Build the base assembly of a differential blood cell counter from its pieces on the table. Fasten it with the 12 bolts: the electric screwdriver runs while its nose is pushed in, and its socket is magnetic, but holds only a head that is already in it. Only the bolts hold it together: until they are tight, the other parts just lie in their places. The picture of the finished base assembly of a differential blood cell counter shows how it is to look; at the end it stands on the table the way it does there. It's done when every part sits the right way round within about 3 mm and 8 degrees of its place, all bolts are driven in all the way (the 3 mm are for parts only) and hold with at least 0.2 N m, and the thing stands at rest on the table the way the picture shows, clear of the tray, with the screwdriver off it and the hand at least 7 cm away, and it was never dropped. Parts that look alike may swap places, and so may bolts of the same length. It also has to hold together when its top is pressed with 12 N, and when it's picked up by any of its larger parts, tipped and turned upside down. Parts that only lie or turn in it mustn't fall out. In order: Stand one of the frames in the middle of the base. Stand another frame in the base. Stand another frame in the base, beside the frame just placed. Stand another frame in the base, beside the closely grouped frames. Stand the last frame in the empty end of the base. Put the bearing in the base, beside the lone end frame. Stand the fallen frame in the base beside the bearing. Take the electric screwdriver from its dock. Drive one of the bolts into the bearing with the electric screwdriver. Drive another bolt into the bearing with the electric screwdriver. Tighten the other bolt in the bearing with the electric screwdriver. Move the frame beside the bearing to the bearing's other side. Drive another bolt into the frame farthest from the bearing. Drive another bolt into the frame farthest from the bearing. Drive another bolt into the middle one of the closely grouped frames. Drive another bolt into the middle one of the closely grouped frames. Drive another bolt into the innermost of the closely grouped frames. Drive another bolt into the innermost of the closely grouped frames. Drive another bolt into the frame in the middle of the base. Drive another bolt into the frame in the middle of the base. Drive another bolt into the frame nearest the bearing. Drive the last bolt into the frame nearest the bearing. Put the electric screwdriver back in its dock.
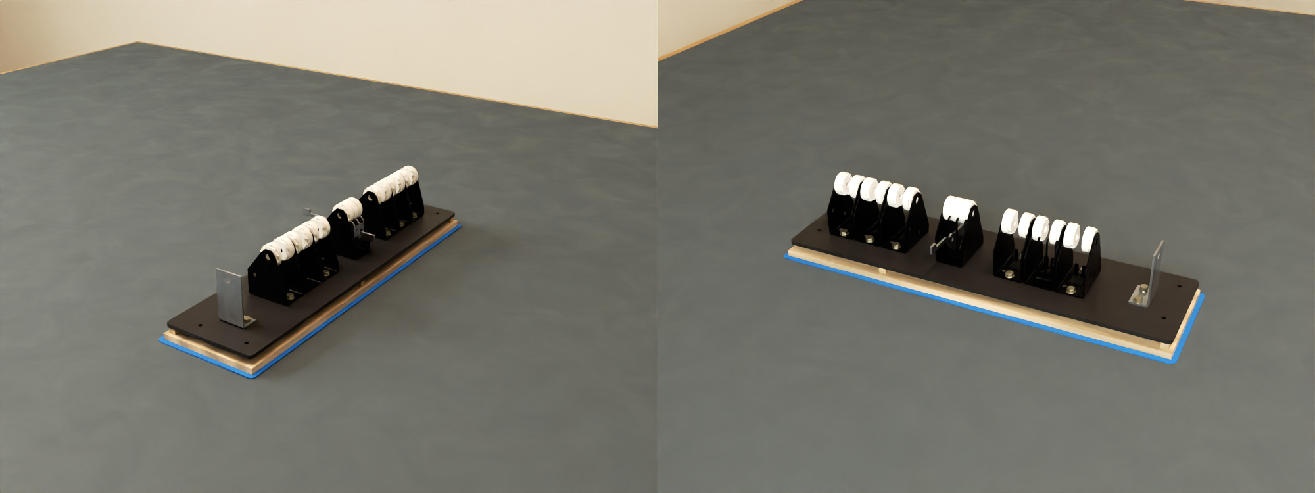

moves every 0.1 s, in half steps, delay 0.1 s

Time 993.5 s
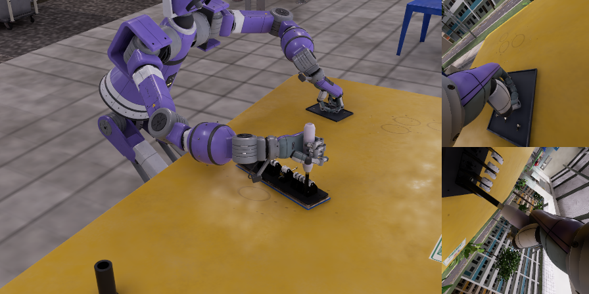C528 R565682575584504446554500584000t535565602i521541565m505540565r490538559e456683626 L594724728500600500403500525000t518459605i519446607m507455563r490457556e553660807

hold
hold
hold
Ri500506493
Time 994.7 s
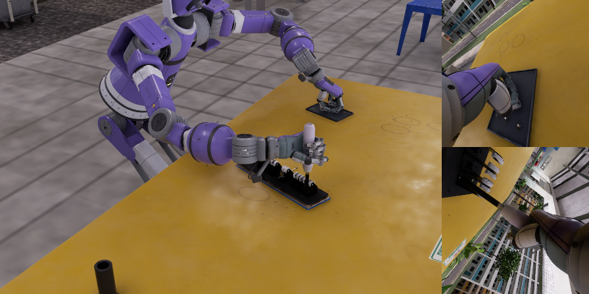C528 R565683575584504446554500584000t535565602i520540565m506540564r490538559e456683626 L594724728500600500403500525000t518459605i519446607m507455563r490457556e552660807

hold
Rm500507495
Ri501506493
hold
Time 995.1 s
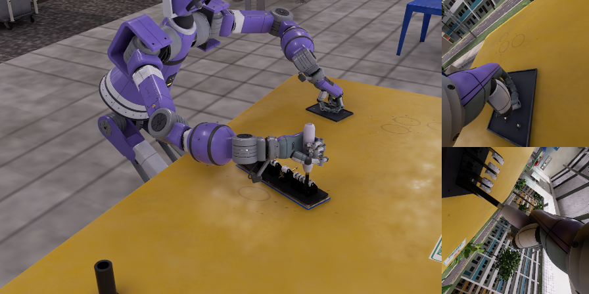C528 R565683575584504446554500584000t535565602i520540565m506540564r490538559e456683626 L594724728500600500403500525000t518459605i519446607m507455563r490457556e552660807

hold
hold
Rr500504495
Rm499508495
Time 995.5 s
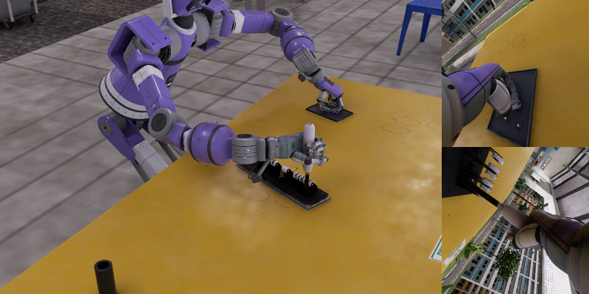C528 R565683575584503446554500584000t535565602i520540565m506540564r490537558e456683626 L594724728500600500403500525000t518459605i519446607m507455563r490457556e552660807

hold
Rr500504496
hold
hold
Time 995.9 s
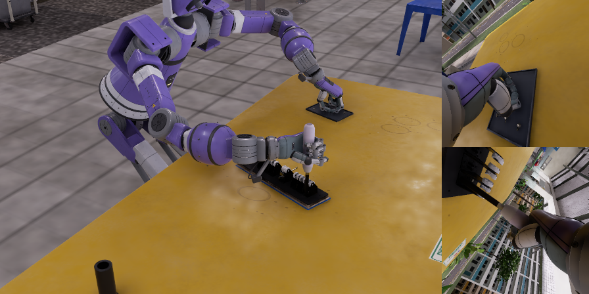C528 R565683575584504446554500584000t535565602i520540565m505540564r490537558e456683626 L594724728500600500403500525000t518459605i519446607m507455563r490457556e552660807

Ri501507494
Rm501507495
hold
hold
